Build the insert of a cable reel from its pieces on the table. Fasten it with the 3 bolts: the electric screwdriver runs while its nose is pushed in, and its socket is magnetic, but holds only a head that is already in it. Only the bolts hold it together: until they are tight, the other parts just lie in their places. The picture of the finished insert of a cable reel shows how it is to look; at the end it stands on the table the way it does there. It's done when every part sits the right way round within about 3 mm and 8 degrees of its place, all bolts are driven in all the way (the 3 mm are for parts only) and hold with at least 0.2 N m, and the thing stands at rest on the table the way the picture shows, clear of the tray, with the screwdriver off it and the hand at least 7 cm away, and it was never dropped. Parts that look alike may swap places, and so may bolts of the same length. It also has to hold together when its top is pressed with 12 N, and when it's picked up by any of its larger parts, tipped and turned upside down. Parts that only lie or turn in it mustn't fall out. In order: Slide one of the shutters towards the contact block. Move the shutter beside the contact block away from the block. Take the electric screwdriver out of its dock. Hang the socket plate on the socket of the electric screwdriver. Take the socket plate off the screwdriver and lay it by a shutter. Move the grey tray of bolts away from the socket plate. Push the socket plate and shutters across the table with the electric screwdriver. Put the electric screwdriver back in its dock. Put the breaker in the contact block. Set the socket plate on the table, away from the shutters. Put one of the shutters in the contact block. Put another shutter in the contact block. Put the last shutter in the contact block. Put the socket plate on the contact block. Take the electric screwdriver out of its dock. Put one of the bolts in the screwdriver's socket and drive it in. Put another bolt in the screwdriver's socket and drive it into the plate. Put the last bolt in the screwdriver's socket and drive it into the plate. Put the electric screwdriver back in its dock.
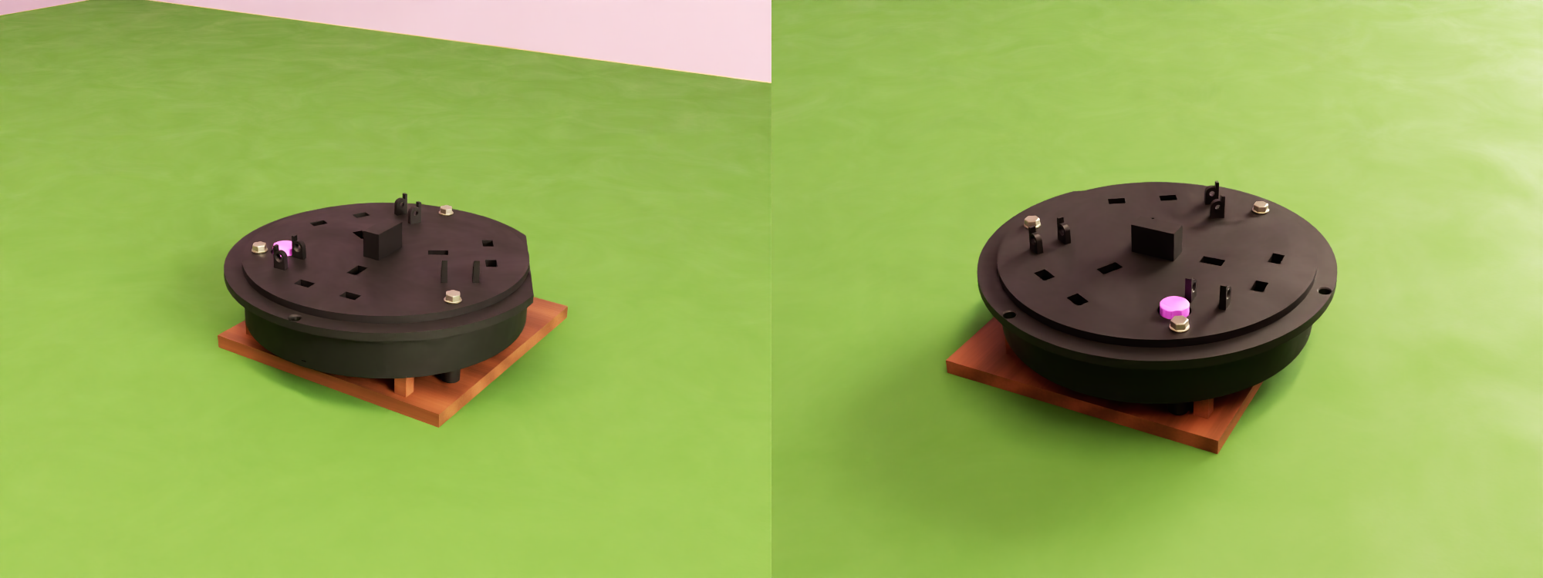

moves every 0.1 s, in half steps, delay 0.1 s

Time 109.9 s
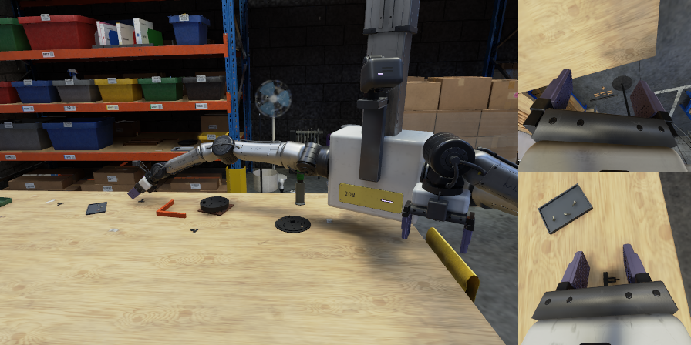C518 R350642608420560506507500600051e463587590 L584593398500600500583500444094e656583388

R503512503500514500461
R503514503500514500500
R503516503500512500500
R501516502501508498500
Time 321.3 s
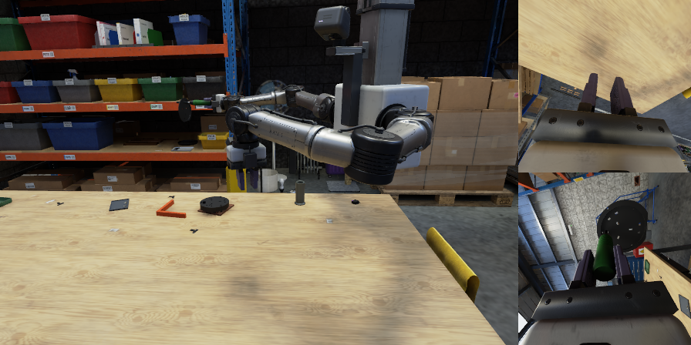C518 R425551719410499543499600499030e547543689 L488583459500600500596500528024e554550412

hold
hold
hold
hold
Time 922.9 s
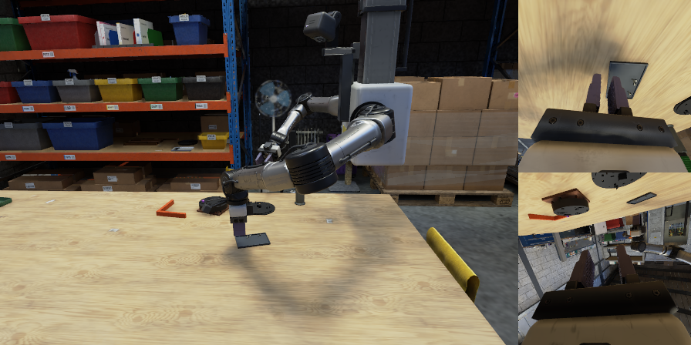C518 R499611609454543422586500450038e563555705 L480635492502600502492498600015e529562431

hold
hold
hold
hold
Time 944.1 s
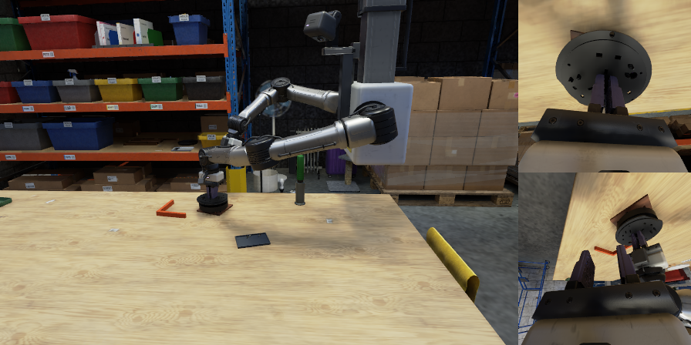C518 R458609615465591476556500417038e528533677 L446637579500600501410499543007e500574519

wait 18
L500504500
L500510500
L499510502
L498508501
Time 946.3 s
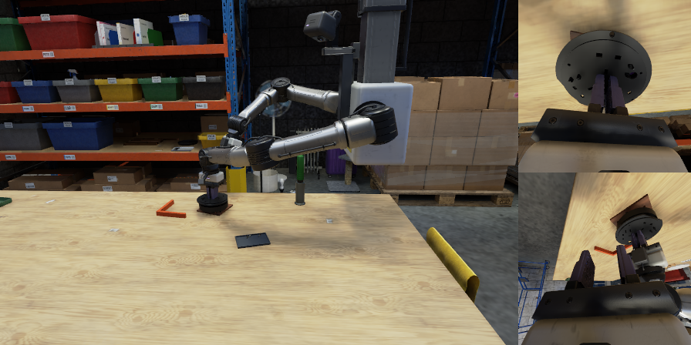C518 R458609615465591476556500417038e528533677 L446639579500600501410499543007e500575519

L498506499
L501504498
hold
L500502500
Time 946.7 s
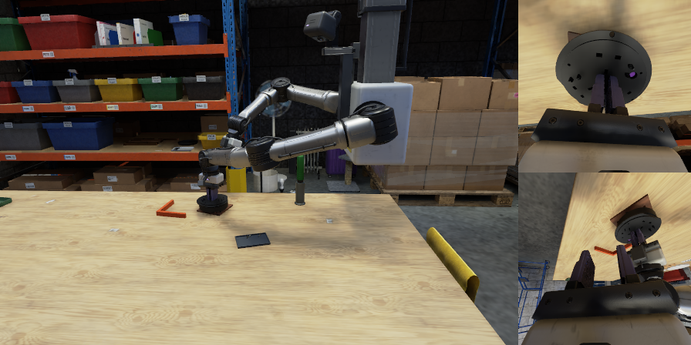C518 R458609615465591476556500417038e528533677 L446639579500600501410499543007e500576520

hold
hold
hold
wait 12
L504502499
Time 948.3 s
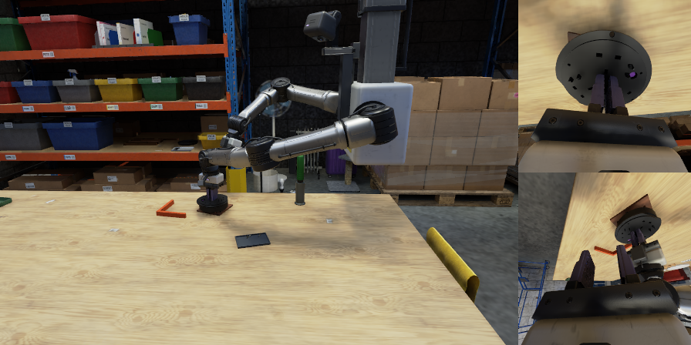C518 R458609615465591476556500417038e528533677 L446639579499600501410499543007e500576520

hold
L504502499
hold
hold
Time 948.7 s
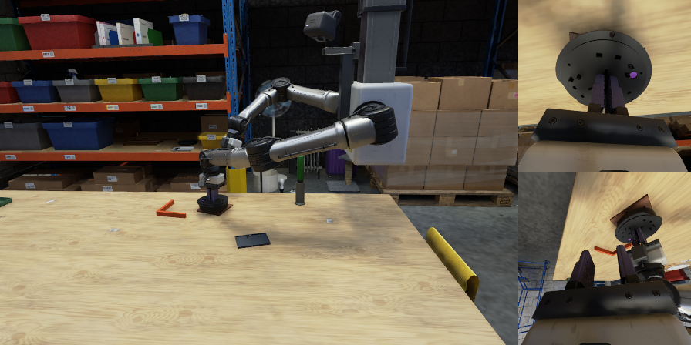C518 R458609615465591476556500417038e528534677 L447640579500600501410499543007e500576519

hold
hold
hold
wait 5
L500502500
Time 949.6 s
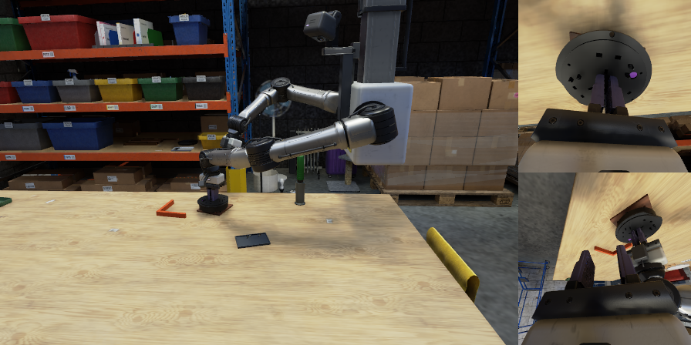C518 R458609615465591476556500417038e528533677 L447640579500600501410499543007e500576519

L500504500
L500504500
L500504500
L501506498
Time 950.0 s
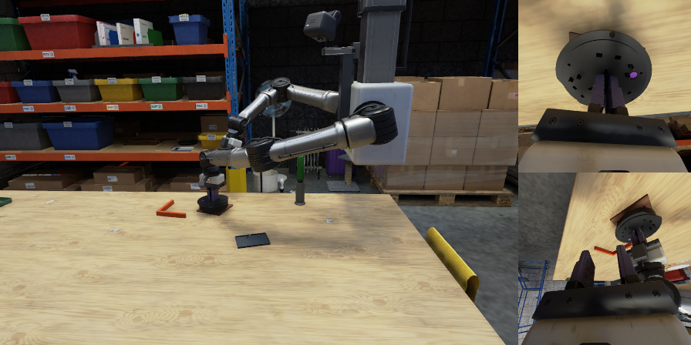C518 R458609615465591476556500417038e528533677 L447640579499600501410499543007e500576519

hold
hold
hold
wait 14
L502500499
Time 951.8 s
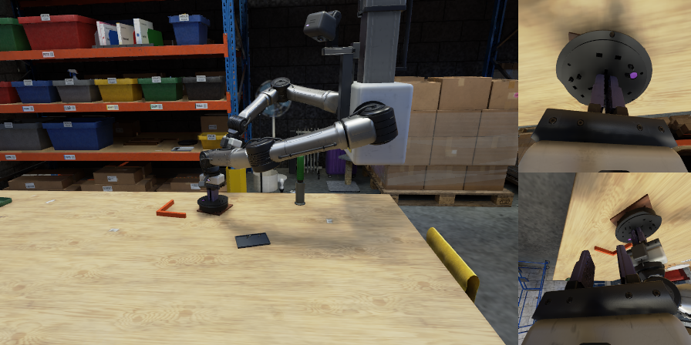C518 R458609615465591476556500417038e528533677 L447640579499600501410499543007e500576519

L502494499
L502488499
L500486500
L500490500
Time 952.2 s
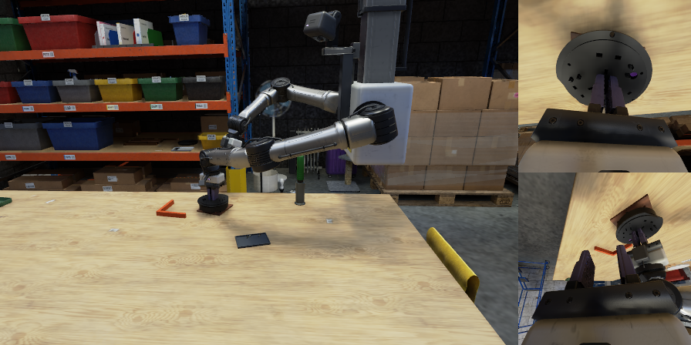C518 R458609615465591476556500417038e528533677 L447638579500600501410499543007e500575518

hold
L501498498
hold
hold
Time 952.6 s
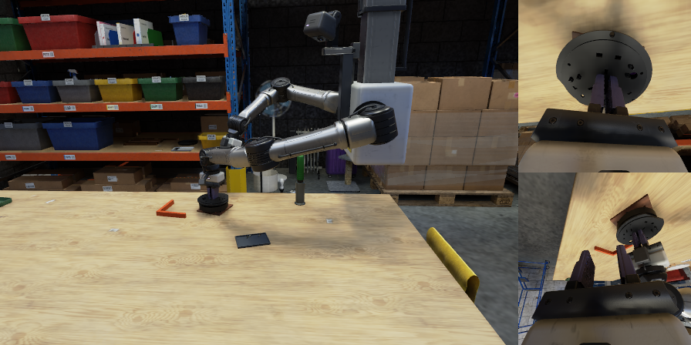C518 R458609615465591476556500417038e528533677 L447638578500600501410499543007e500575517

hold
hold
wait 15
L498500501499500498500
L497498503
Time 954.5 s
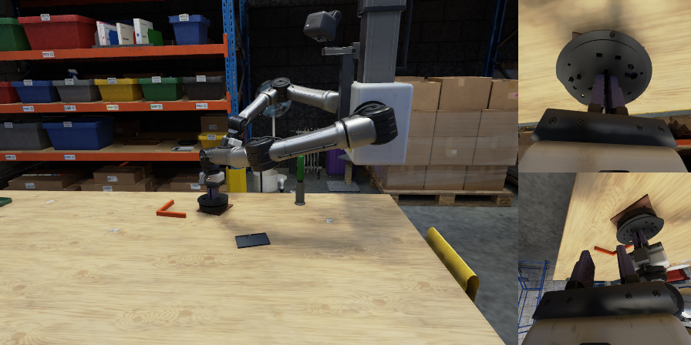C518 R458609615465591476556500417038e528533677 L447638578500600501410500543007e500575518

hold
hold
hold
hold
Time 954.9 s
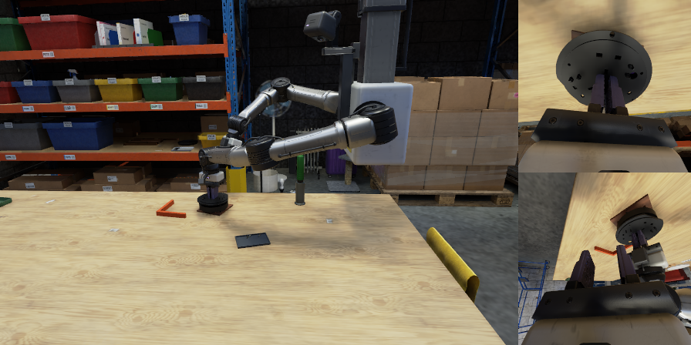C518 R458609615465591476556500417038e528533677 L447638579501600500410501543007e500575519

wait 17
L500502500
L500506500
L500508500
L499508502
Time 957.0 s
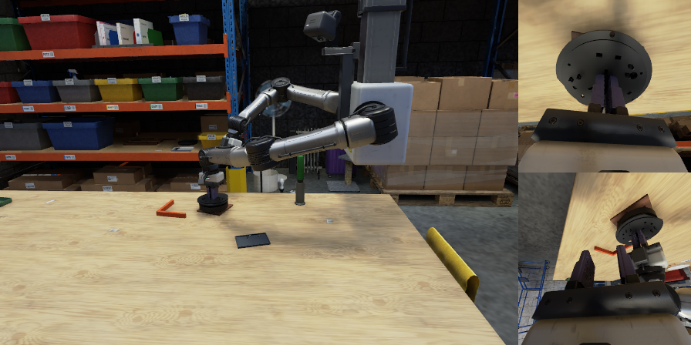C518 R458609615465591476556500417038e528533677 L447638579501600500410501543007e500575520

L499506502
L500504500
hold
L500502500
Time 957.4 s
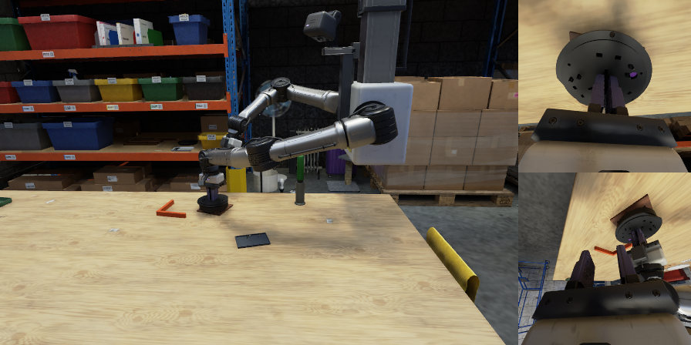C518 R458609615465591476556500417038e528533677 L447639579501600500410500543007e501576520

hold
hold
hold
hold
hold
hold
hold
hold
hold
hold
hold
hold
hold
hold
hold
hold
L501502498
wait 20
L501502498
hold
hold
hold
hold
hold
hold
hold
hold
hold
hold
hold
hold
hold
hold
hold
hold
hold
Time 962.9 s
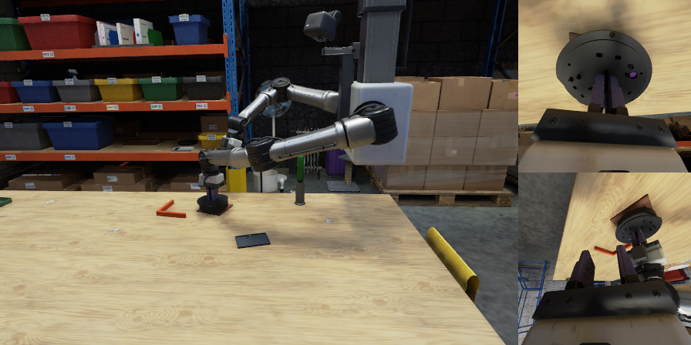C518 R458609615465591476556500417038e528533677 L446640579500600500410500543007e501576520

hold
L500498500
L498500499
L498502499
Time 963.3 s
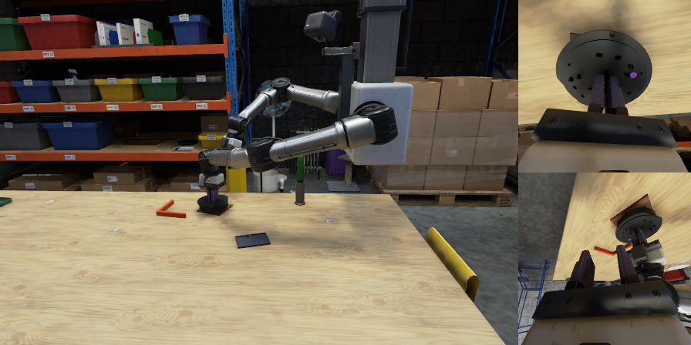C518 R458609615465591476556500417038e528533677 L446640579501600500410501543007e501576520

L500506500
L500506500
L500506500
L500504500
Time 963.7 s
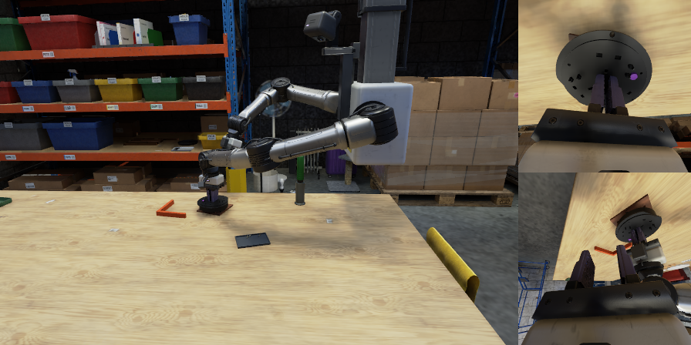C518 R458609615465591476556500417038e528533677 L446641579501600500410501543007e501576520

hold
hold
L500506500
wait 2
L502504499
hold
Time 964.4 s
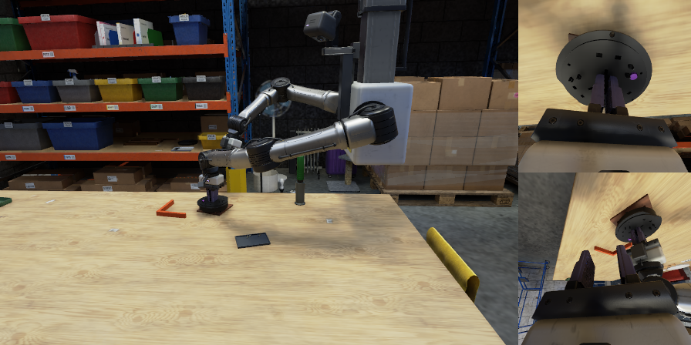C518 R458609615465591476556500417038e528534677 L446641579501600500410501543007e501577520

L501504498
L499504498
hold
L499506498
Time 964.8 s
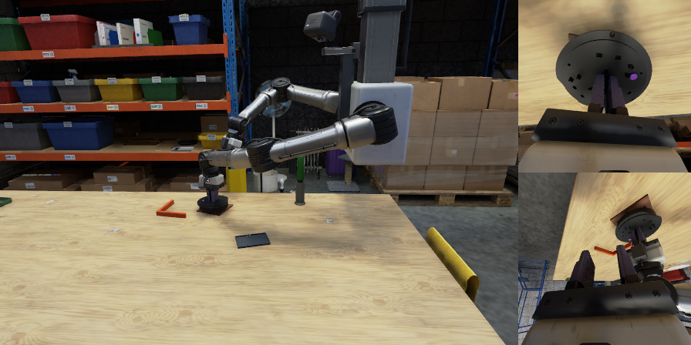C518 R458609615465591476556500417038e528533677 L446641579501600500410501543007e501577520

L498506499
L498504501
hold
L500504500
L501504502
hold
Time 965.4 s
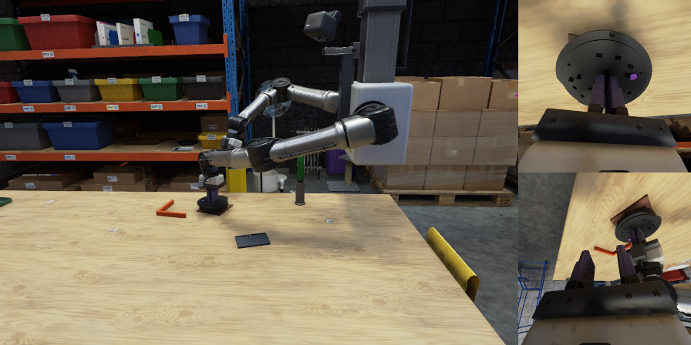C518 R458609615465591476556500417038e528534677 L446641579501600500410501543007e501577521

L503504503
L506504502
L506504500
hold
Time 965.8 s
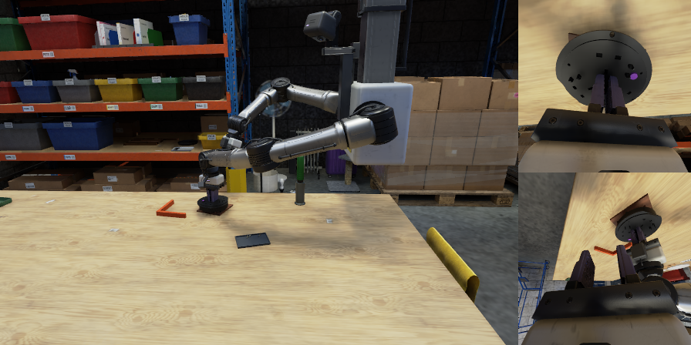C518 R458609615465591476556500417038e528533677 L447641579501600501410500543007e501577520

L505506497
L505506495
hold
L504506493
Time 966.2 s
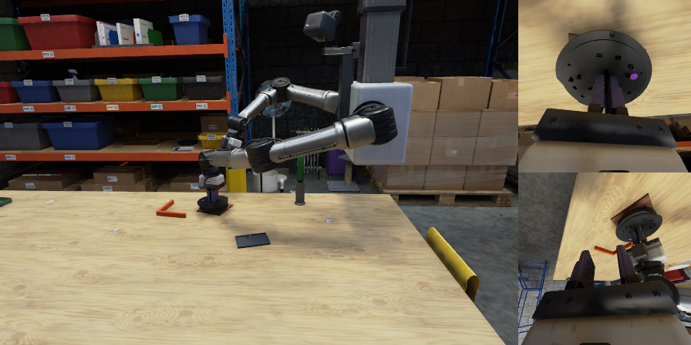C518 R458609615465591476556500417038e528533678 L447641579501600501410500543007e501577519

L502508492
L500508494
hold
L498506493
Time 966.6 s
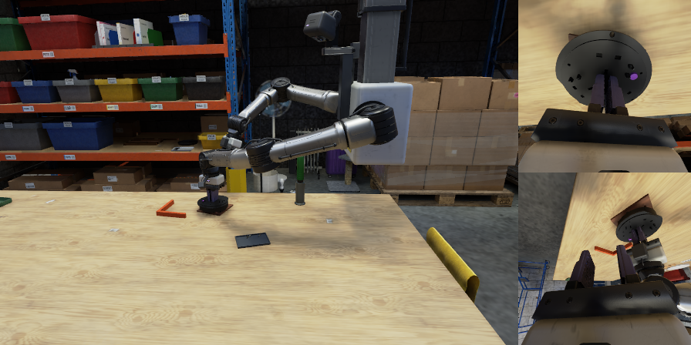C518 R458609615465591476556500417038e528533677 L447641579501600501410500544007e501577520

L495506495
L493504494
L493504496
hold
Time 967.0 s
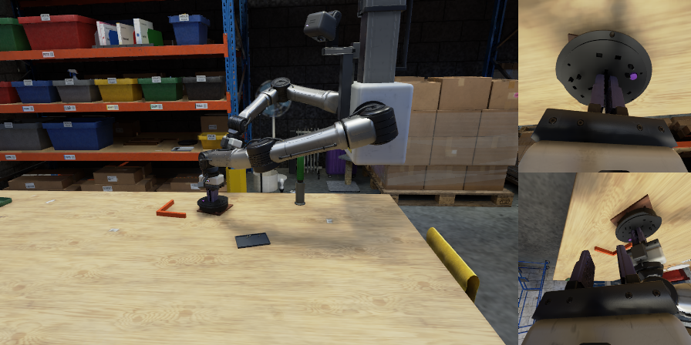C518 R458609615465591476556500417038e528534677 L446641579501600501410501543007e501577520

L496504499
L498504501
L499504502
L501504502
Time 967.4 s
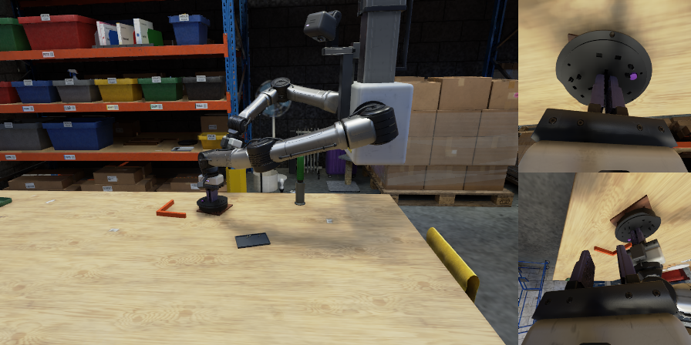C518 R458609615465591476556500417038e528533677 L446641579501600501410501543007e501577521

L503502505
L505504505
L507504506
L509504506
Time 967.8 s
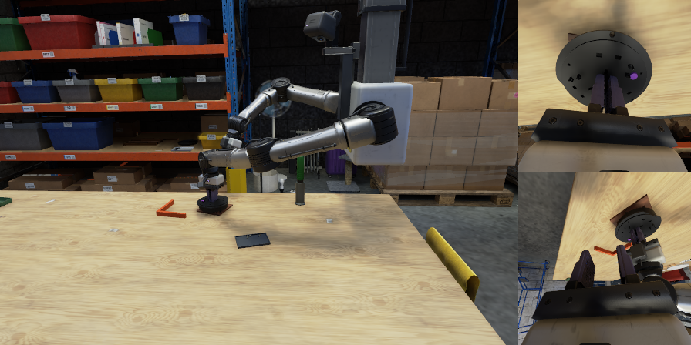C518 R458609615465591476556500417038e528533677 L446641579501600501410501543007e501577521

L509504505
hold
L505506497
L503506495
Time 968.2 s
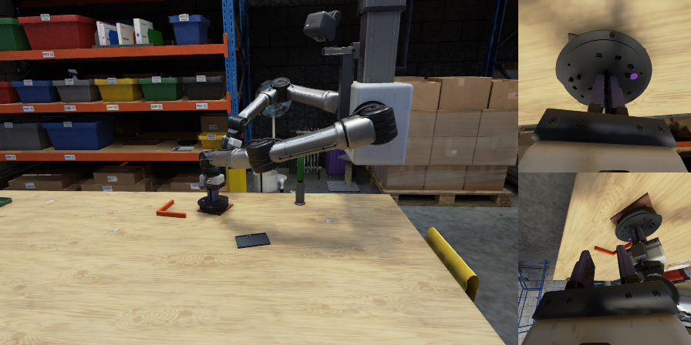C518 R458609615465591476556500417038e528533678 L447641579501600501410500543007e501577520

L504506493
L502506492
L501506490
L499506489
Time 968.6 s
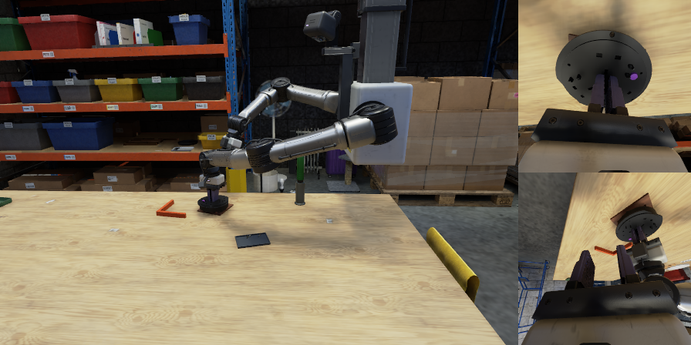C518 R458609615465591476556500417038e528533678 L447641579501600501410500543007e501577519

L497506489
L494506490
L492506490
L493506488
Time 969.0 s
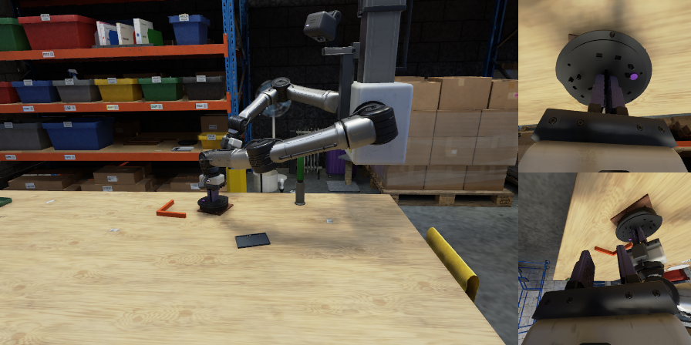C518 R458609615465591476556500417038e528533677 L447641579501600501410500544007e501577520

L495504488
L500504494
hold
L502504499
hold
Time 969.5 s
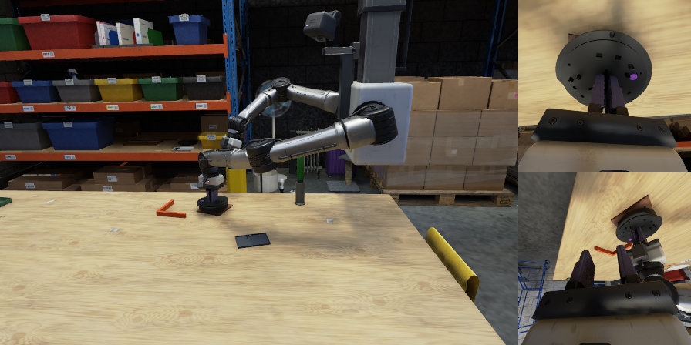C518 R458609615465591476556500417038e528533677 L446641578501600501410500543007e501577519

L502506501
L502506499
L502506499500502500500
L504506499500504500500
hold
L502504499500498500500
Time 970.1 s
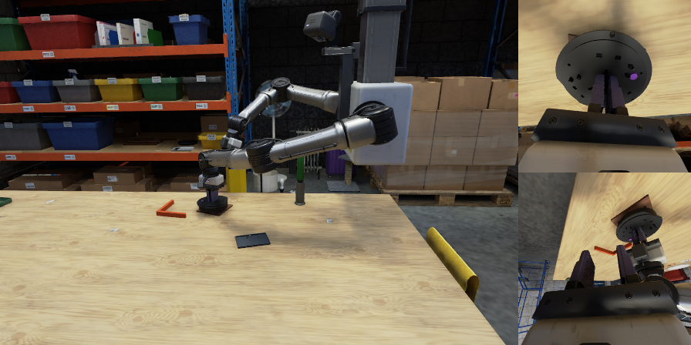C518 R458609615465591476556500417038e528533677 L446641578501600501410500544007e501577519

L502506499501494498500
L504506499
L504506499500500500500
L503504497500506500500
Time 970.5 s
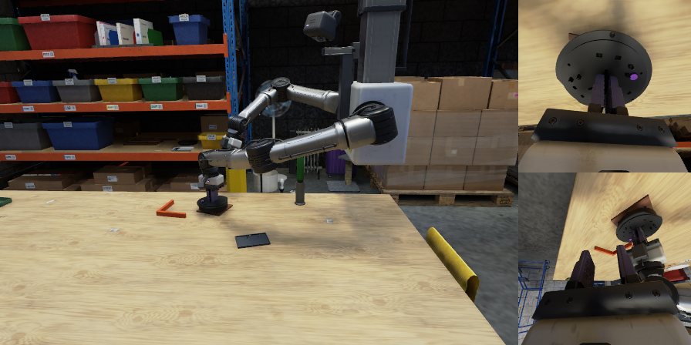C518 R458609615465591476556500417038e528533677 L446641578501600501410500543007e501577519

L505506497
hold
L502506499499496498500
L503506497499494498500
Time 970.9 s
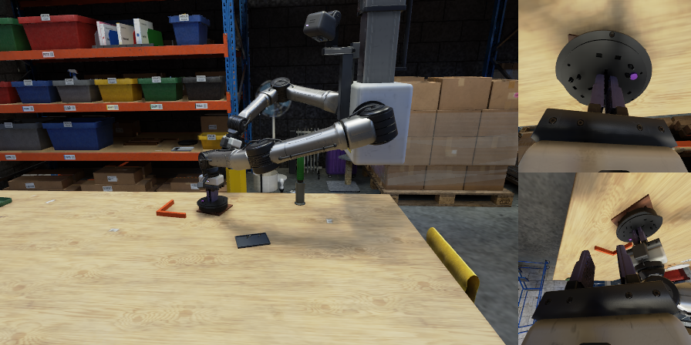C518 R458609615465591476556500417038e528533677 L446641578501600501410501544007e501577519

L503506497500498500500
L502504499500504500500
L501506498500506500500
hold
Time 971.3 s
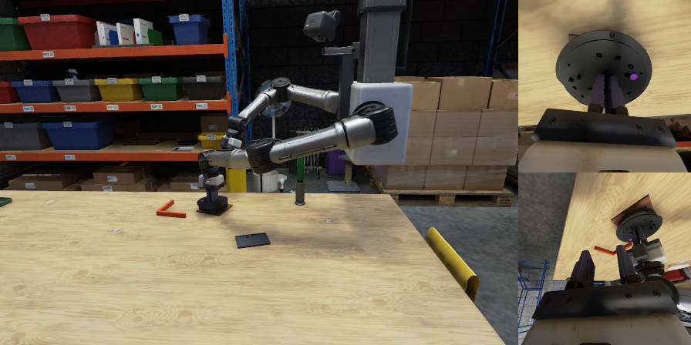C518 R458609615465591476556500417038e528533677 L446641578501600501410500544007e501577519

L502504499500496500500
L502504499500494500500
L500504500
L502506501500502500500
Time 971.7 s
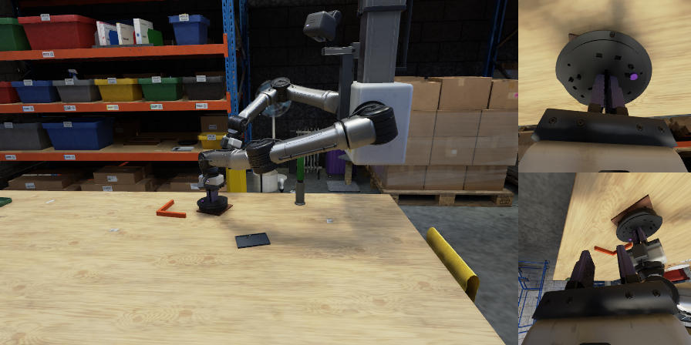C518 R458609615465591476556500417038e528533677 L446641578501600501410500543007e501577519

L502506501500506500500
L502504501
L504504501500498500500
L504504499500494500500
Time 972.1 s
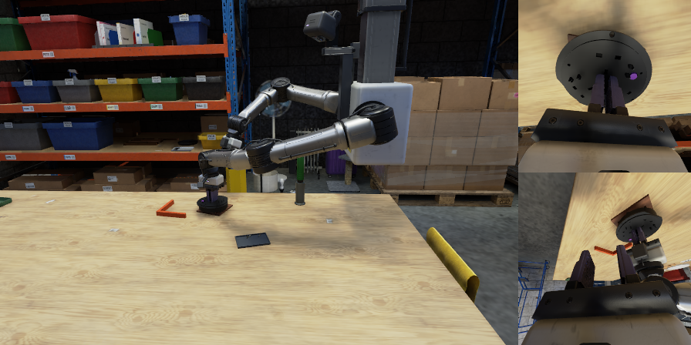C518 R458609615465591476556500417038e528533677 L446641578501600501410500544007e501577519

L505504497
L505506497499502498500
L504506499499506498500
L503506497
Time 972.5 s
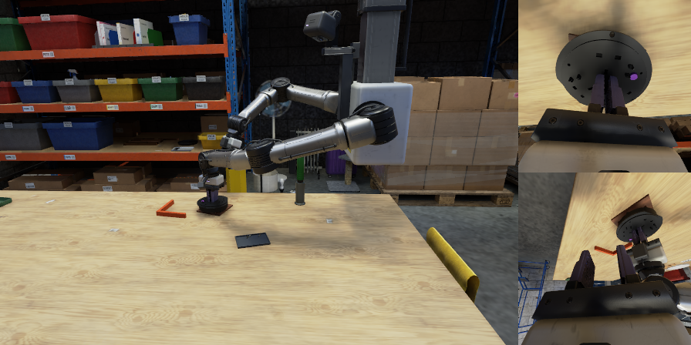C518 R458609615465591476556500417038e528533677 L446641578501600501410501544007e501577519

L503506497500500500500
L503506497500496500500
L501506498500494500500
L499504498500498500500
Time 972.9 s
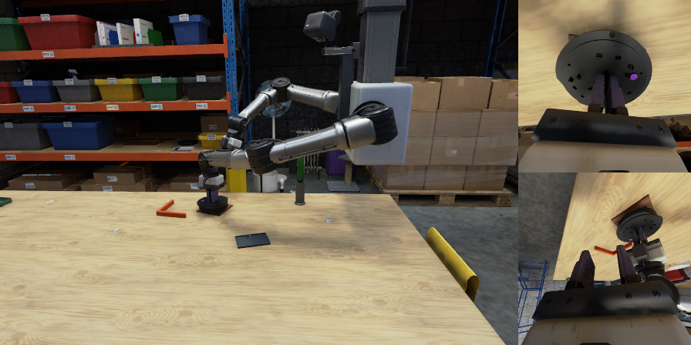C518 R458609615465591476556500417038e528533677 L446641578501600501410500543007e501577519

L499506498500504500500
L499506498500506500500
L498504499
L500504500500498500500
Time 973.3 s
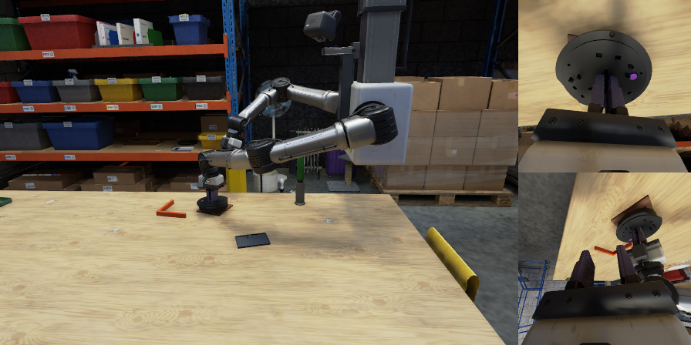C518 R458609615465591476556500417038e528533677 L446641578501600501410500544007e501577520

hold
L499504502500496500500
L501504502500496500500
L501504502500498500500
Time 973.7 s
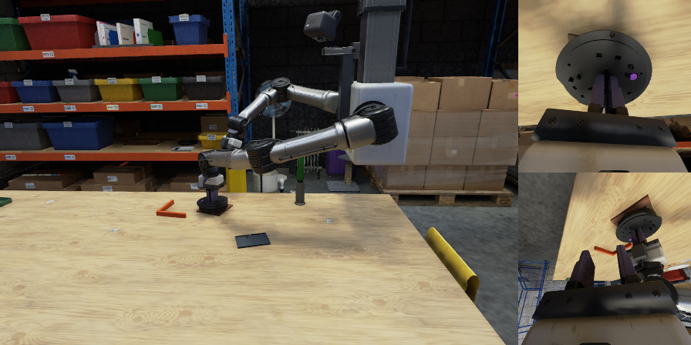C518 R458609615465591476556500417038e528533677 L446641578501600501410501543007e501577520

L503504503500502500500
L505504503500506500500
hold
L504504501500500500500
